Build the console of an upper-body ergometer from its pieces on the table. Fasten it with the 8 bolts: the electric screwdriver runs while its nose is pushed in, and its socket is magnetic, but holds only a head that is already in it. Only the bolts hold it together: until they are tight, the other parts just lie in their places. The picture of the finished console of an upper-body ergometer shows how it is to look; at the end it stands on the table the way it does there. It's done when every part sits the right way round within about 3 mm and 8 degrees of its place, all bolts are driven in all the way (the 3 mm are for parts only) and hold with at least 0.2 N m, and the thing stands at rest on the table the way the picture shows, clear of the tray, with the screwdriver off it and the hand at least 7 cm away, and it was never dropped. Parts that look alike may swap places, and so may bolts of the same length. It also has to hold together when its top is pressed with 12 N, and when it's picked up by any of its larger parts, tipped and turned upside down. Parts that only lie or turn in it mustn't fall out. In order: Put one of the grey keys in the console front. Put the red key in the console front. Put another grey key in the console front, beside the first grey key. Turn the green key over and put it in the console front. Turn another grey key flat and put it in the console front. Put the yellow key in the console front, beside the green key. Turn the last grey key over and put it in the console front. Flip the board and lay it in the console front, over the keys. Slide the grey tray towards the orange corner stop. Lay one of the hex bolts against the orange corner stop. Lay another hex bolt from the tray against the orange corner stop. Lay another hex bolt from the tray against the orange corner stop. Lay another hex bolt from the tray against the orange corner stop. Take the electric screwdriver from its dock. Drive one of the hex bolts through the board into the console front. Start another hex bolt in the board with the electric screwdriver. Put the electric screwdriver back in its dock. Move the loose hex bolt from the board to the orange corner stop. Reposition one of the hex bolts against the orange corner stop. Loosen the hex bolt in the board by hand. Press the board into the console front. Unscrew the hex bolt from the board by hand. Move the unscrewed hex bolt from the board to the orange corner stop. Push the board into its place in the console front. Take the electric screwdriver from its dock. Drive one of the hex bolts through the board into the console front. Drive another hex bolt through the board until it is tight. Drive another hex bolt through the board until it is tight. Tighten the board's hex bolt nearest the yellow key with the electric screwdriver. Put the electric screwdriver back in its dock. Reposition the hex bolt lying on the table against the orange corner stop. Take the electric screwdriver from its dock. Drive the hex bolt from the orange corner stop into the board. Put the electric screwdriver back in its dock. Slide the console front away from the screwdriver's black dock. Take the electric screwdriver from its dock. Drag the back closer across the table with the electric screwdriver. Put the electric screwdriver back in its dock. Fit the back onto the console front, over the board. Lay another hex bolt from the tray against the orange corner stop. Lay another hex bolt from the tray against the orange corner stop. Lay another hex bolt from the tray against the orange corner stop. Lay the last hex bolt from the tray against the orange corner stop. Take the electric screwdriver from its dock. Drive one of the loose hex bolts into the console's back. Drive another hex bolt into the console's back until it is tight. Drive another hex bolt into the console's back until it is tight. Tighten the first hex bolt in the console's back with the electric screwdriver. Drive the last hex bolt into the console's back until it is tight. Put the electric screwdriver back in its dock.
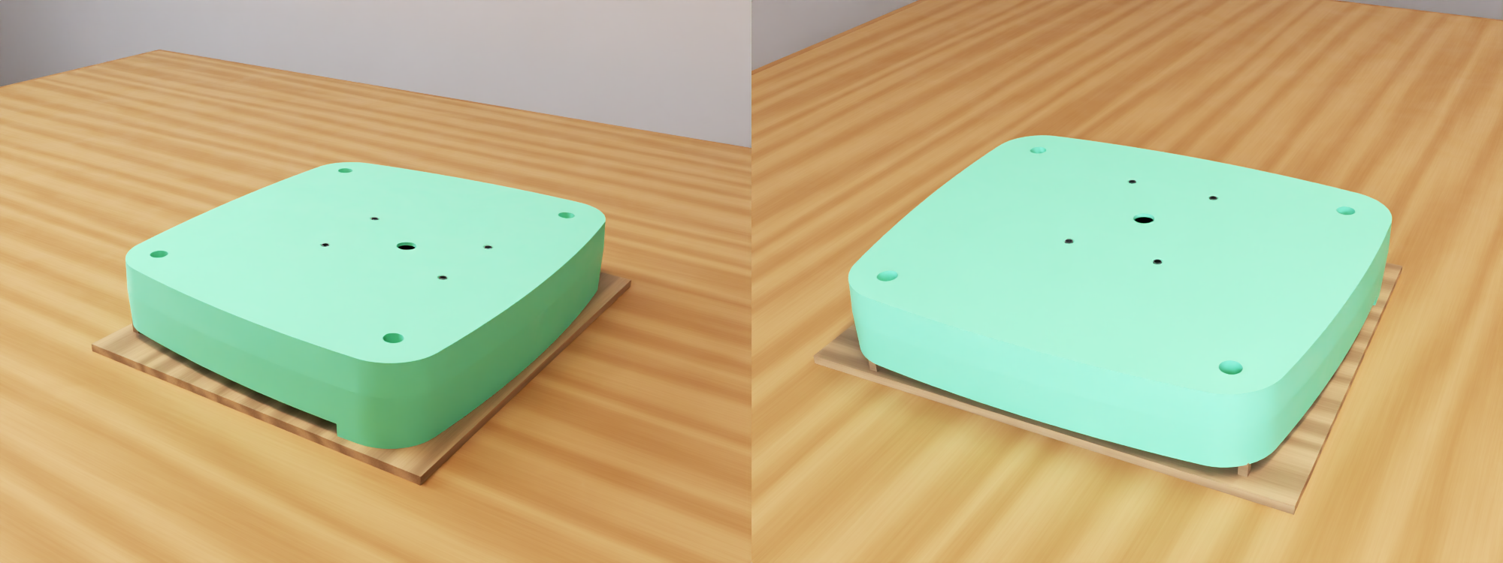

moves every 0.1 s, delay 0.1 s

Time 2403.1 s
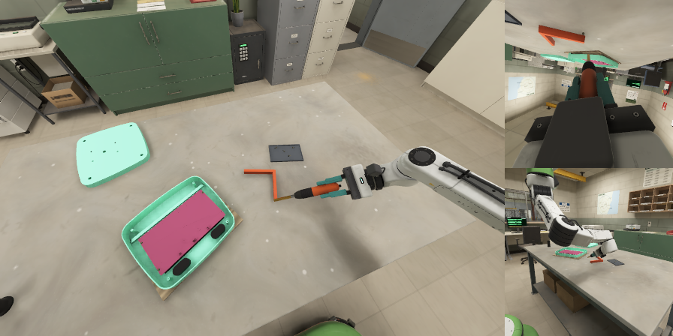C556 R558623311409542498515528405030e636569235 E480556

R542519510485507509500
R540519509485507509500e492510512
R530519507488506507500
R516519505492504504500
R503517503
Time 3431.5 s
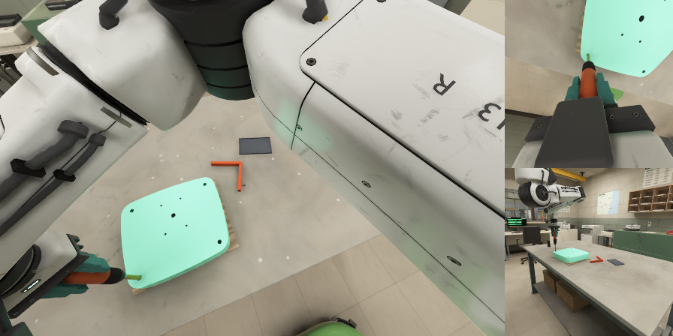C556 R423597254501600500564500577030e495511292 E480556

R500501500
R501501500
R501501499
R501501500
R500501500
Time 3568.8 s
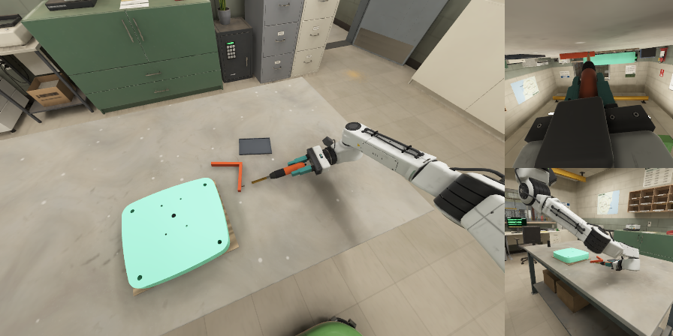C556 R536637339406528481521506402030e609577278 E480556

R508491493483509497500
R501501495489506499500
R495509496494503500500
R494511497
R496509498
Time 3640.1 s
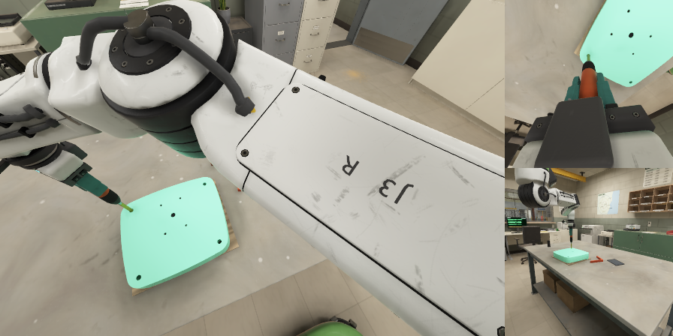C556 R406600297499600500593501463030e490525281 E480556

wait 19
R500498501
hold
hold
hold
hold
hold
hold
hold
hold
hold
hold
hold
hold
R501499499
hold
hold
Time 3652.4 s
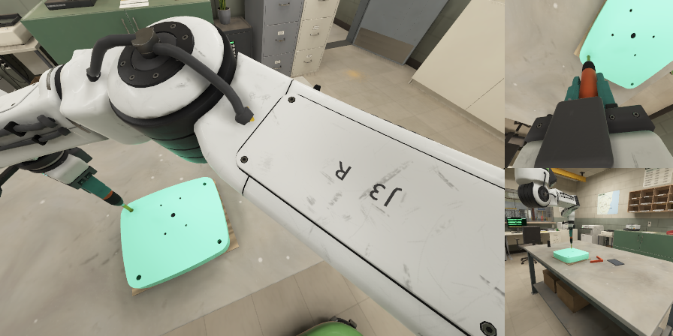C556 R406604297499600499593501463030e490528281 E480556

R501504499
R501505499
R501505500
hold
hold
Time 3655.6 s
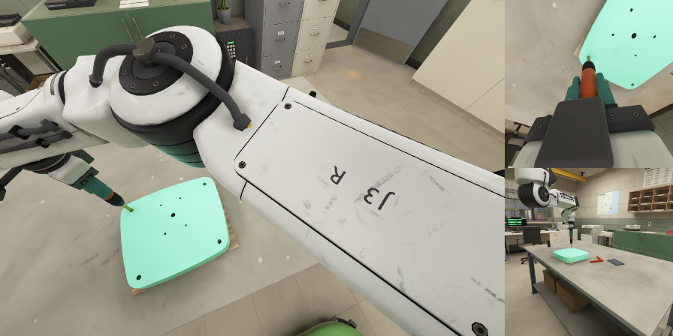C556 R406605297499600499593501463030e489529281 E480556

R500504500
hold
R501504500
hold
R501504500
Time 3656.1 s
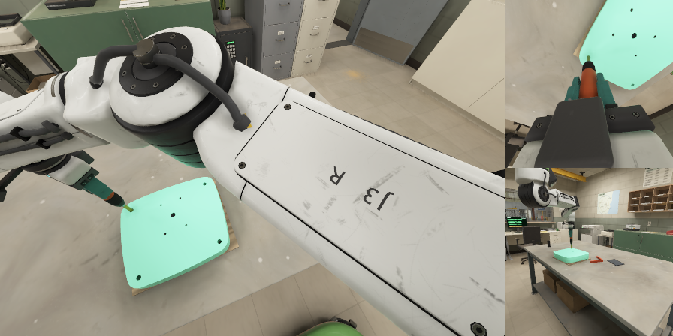C556 R406605297499600499593501464030e489529281 E480556

hold
hold
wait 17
R501503500
R501500500
R501498500
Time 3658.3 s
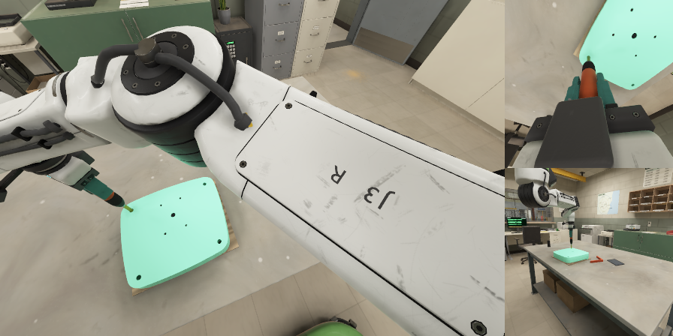C556 R406605297499600499593501463030e490529281 E480556

R501497500
R501495500
R500490500
R501484502
R503482507
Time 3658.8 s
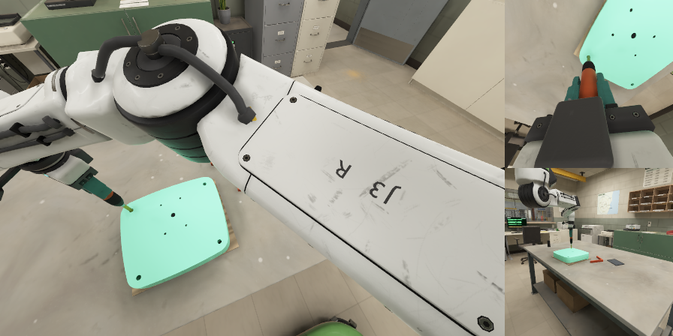C556 R406603297499600500593501463030e490528282 E480556

R505483512
R506486515
R505491510
R503496506
hold
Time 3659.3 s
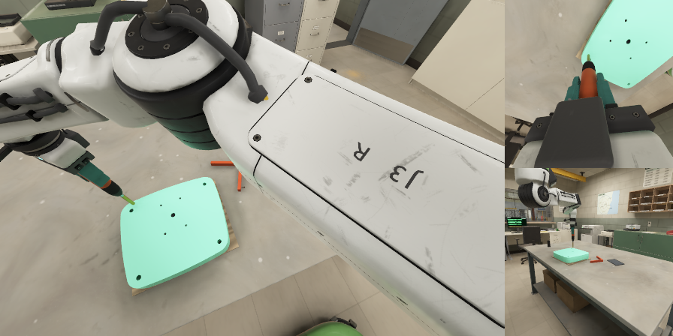C556 R408596302499600500593501463030e492525283 E480556

hold
hold
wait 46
R501498500
R504493503499501500500
R509487508498502499500e506490505
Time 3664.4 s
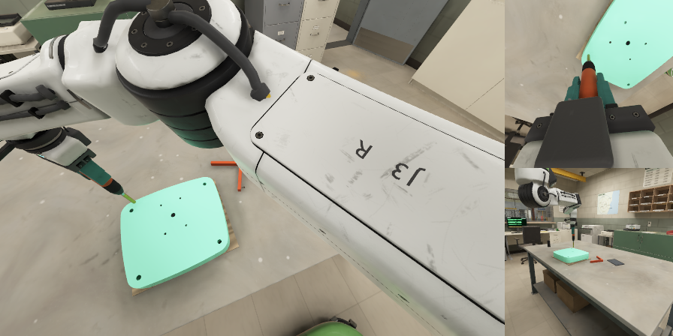C556 R409595303499600499593501463030e493524284 E480556

R520489517496504499500
R531496524494506499500
R540502529493508499500e532498526
R541501528493509499500
R542501527493509499500
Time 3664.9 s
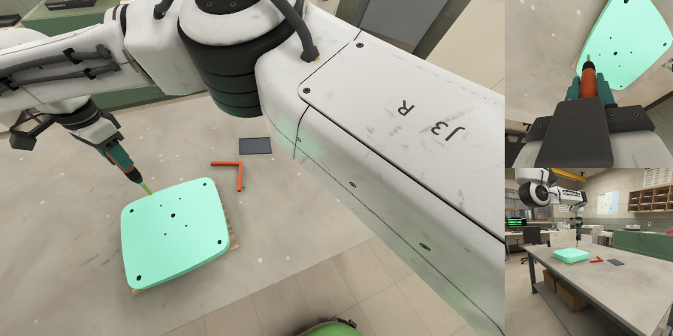C556 R420591317500599489588495453030e501518298 E480556

R542500526492509499500e535498522
R543501523491509500500
R543501521492509500500
R544502519492509500500e539501517
R544499518491510501500
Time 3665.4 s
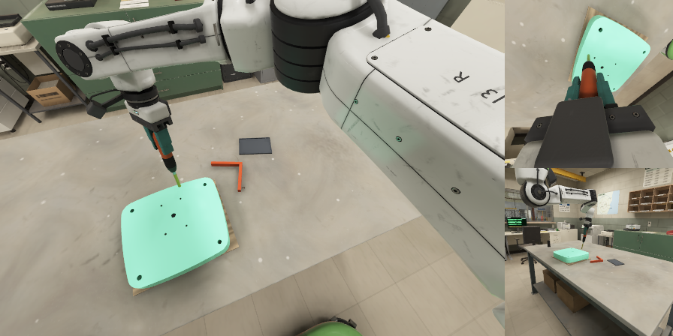C556 R443592329497597475579487440030e521519309 E480556

R545500516491510502500
R547503514491511502500e545503512
R547504510491511503500
R547504507491511503500
R547503505490512504500e552504505
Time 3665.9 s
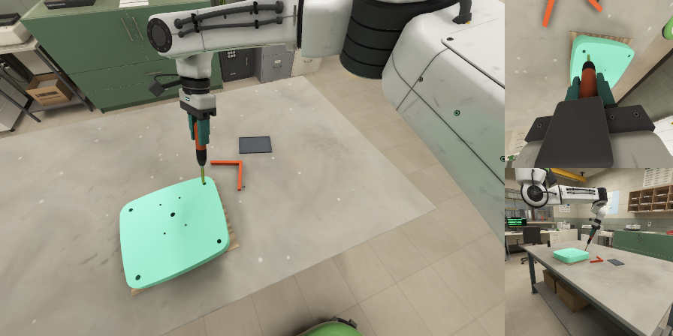C556 R472596333486591462567480428030e551523311 E480556

R548504503490512505500
R548505502490513506500
R547507500491514506500e555511495
R546507498491514507500
R546508496491515508500
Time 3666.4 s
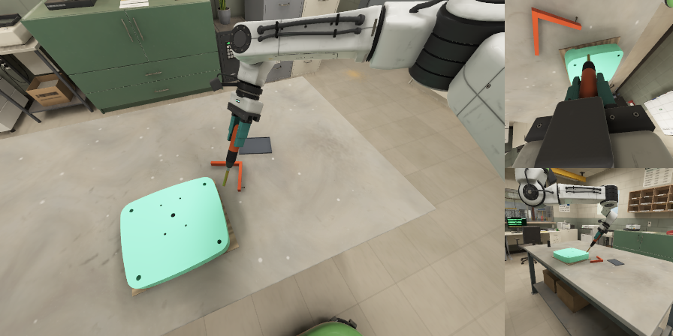C556 R494600333469583454552474419030e574527310 E480556

R544508495490516510500e558515482
R543510493491516511500
R540510493492516511500
R537512492493516511500
R533510493494516511500
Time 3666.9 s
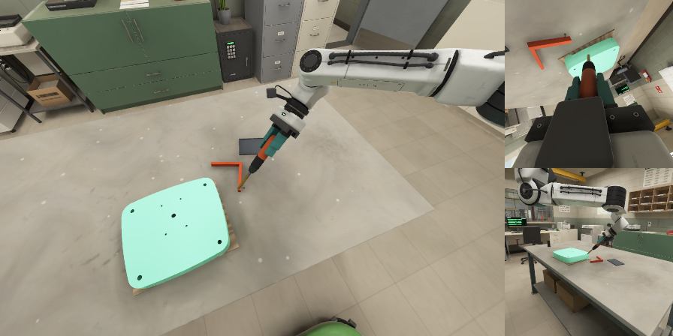C556 R513604333439566456531469410030e604536300 E480556

R531511493495516512500e541524467
R528512494495515512500
R527513494496515512500
R526514495497515512500
R526517495498516513500
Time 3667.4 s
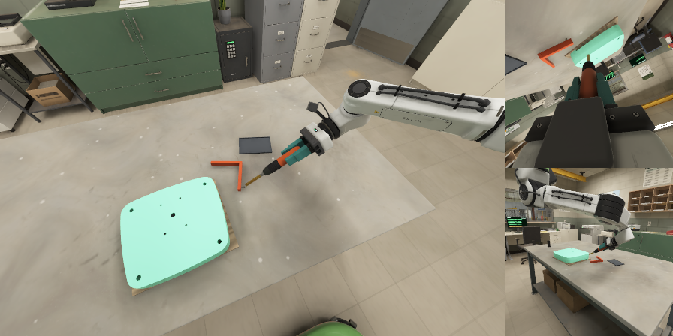C556 R531612326418549471513467406030e624549281 E480556

R524525496499515512500
R522534497500514511500
R518538498500512509500e501539470
R515537500500510508500
R508531500500507505500
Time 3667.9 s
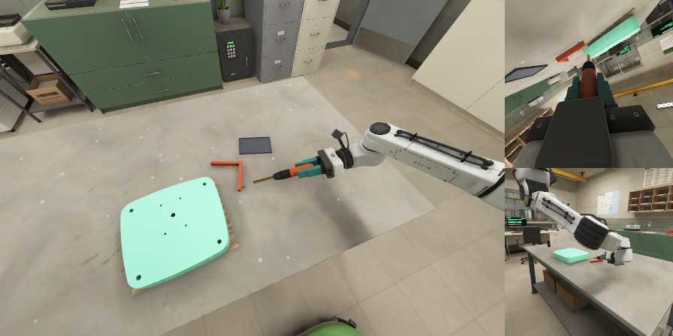C556 R543630325405531495494467406030e631573259 E480556

R501525500500504503500
R496519500
R494516500
R495509499
R498503500
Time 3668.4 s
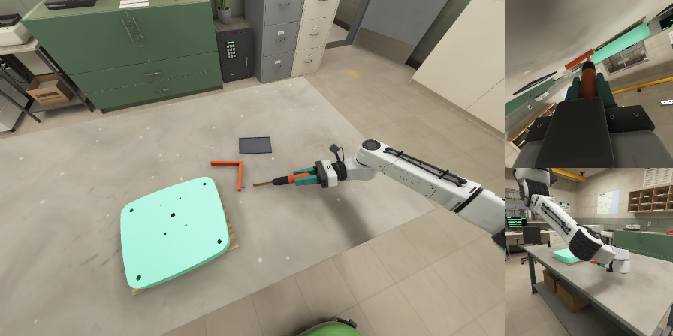C556 R542640325404529498492467406030e626581257 E480556

hold
R500499500500500501500
hold
hold
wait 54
R498499499499501501500
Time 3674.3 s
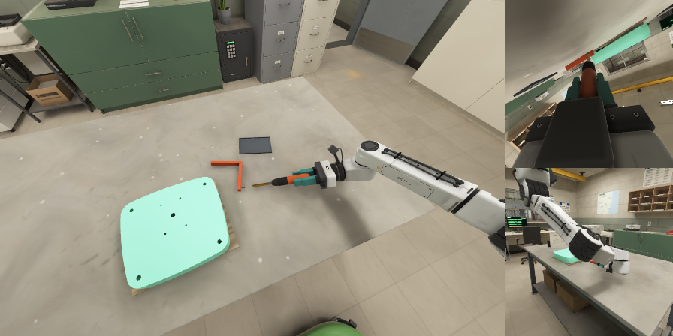C556 R542640325404529498492467406030e626581257 E480556

R492500499496502501500
R487501499493503500500
R485502498492503500500
R487501498494503500500
hold
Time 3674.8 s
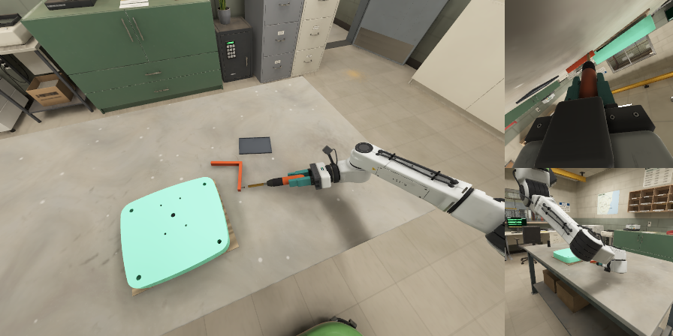C556 R536641325404529500487458410030e625581259 E480556

R498499500499500501500
hold
hold
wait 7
R500500500
R500502500
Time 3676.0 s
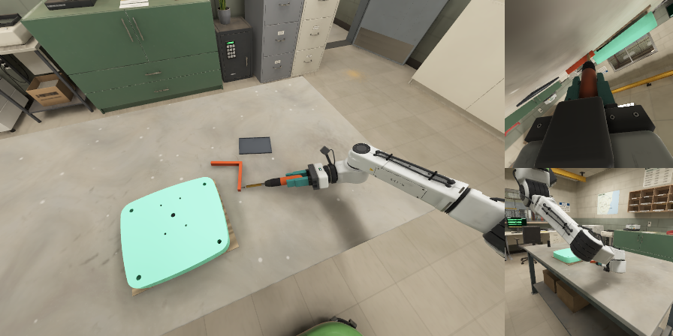C556 R536641325404528500488457410030e625581259 E480556

R500503500
R500502500
R500501500
R500502500
R500499500
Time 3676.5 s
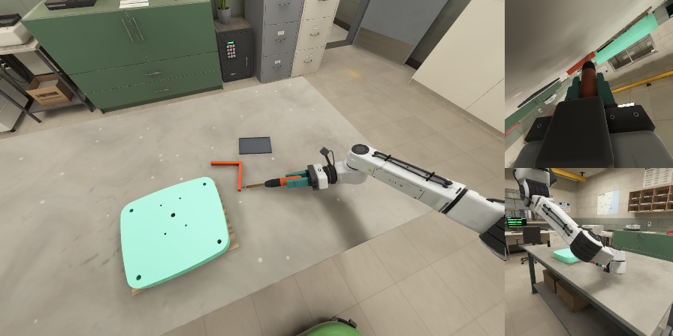C556 R536643325404528500488457410030e624583259 E480556

hold
hold
hold
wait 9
R500500499
R500501499
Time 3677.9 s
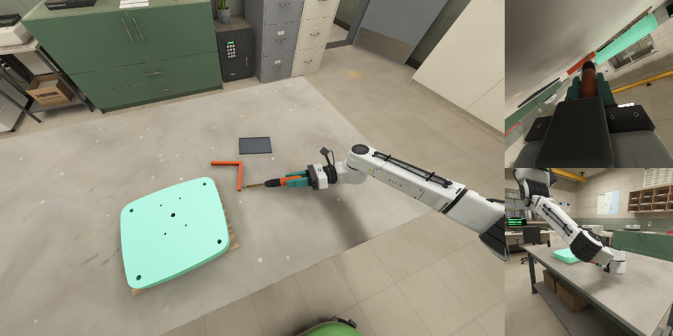C556 R536643325404528500488457410030e624582259 E480556

hold
R499501499500500499500
hold
hold
R500500500
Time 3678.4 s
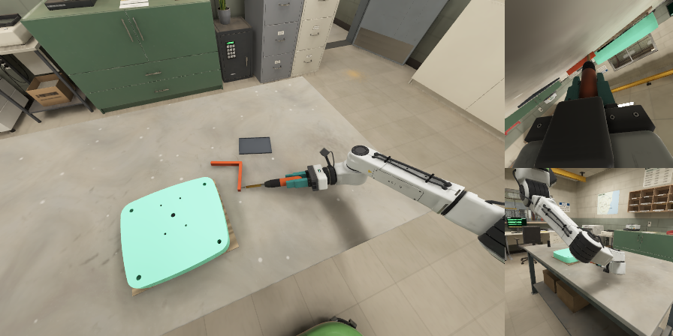C556 R536643324404527500488457410030e624583258 E480556

hold
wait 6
R499501500
hold
hold
hold
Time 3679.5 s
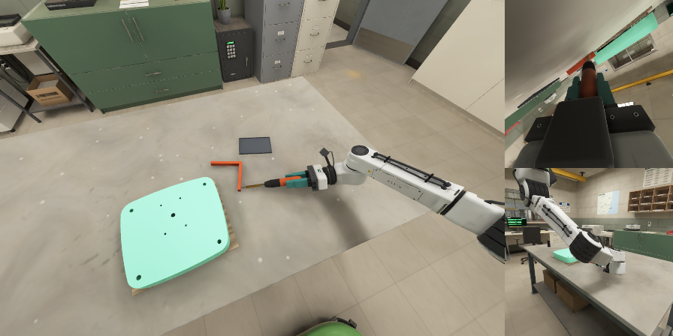C556 R535643325404527500488457410030e624583258 E480556

R500500500
hold
hold
hold
hold
hold
hold
hold
R499500500
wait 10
R499501499
hold
hold
R499500500
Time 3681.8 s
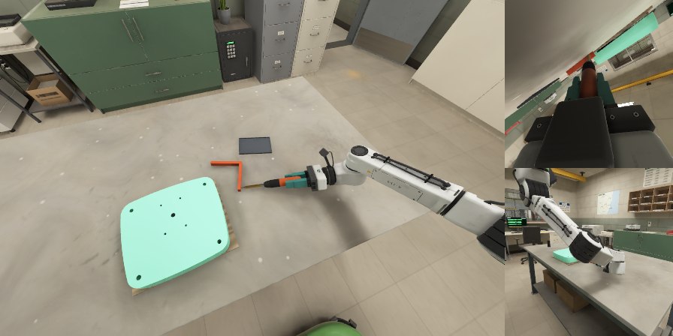C556 R535643324404527500488457410030e624583258 E480556

hold
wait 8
R499501499
R498501499
hold
hold
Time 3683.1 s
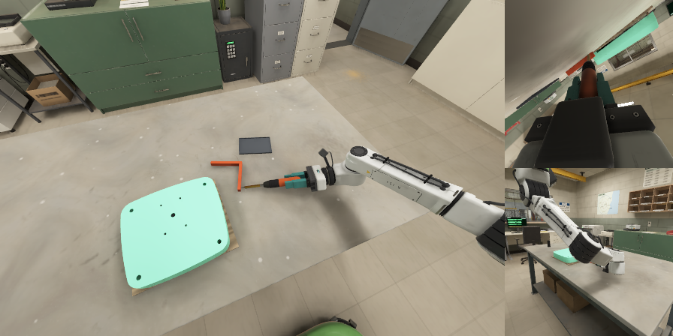C556 R534643324404527500488457411030e624584258 E480556

hold
hold
hold
hold
hold
hold
hold
hold
R499500501
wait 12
R499500500
hold
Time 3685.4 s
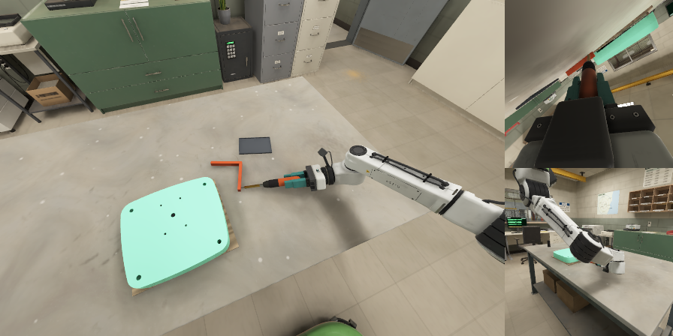C556 R534643324404527500488457410030e624583259 E480556

hold
hold
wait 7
R501501500
hold
hold
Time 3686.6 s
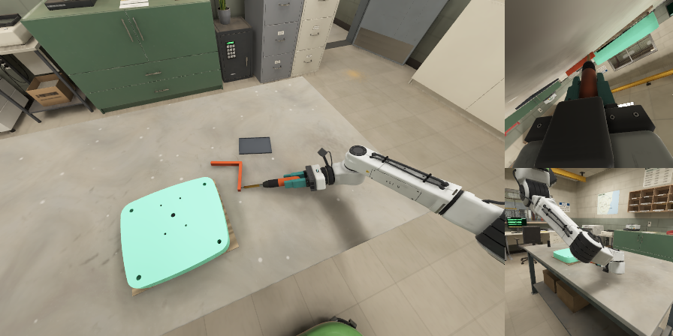C556 R534643324404527500488457410030e623584259 E480556

R501500501
hold
hold
R501500500
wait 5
R500500500
hold
hold
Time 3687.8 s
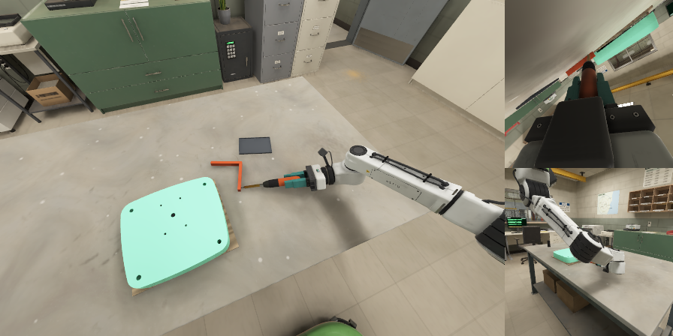C556 R534643324404527500488457410030e624583259 E480556

hold
hold
hold
hold
hold
hold
hold
hold
hold
R499501500
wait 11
R499500500
R498500500
hold
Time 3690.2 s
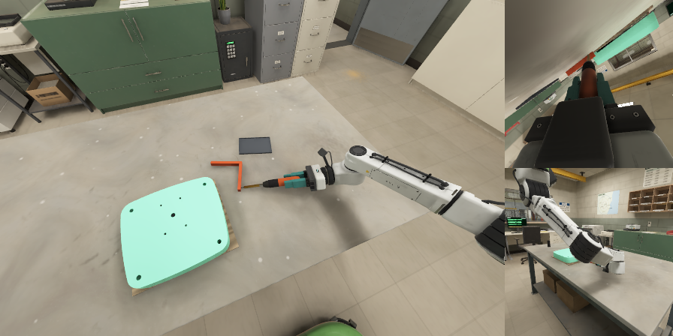C556 R534643324404527500488457410030e623583259 E480556

R498500500
R498500501
R498500501
hold
hold
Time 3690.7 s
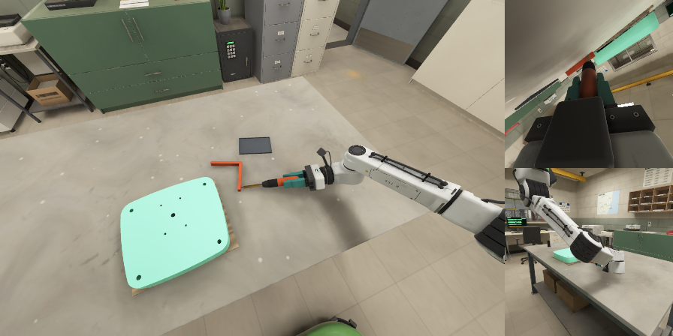C556 R533643325404527500488457411030e623583259 E480556

hold
R498501500
hold
R499500500
R502500500
R507499500
R513497500
R518494500
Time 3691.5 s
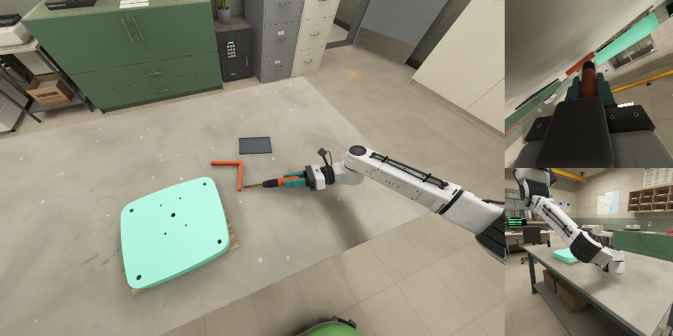C556 R534643324404527500488457411030e624583259 E480556

R517494500
R514495501
R508497501
hold
hold
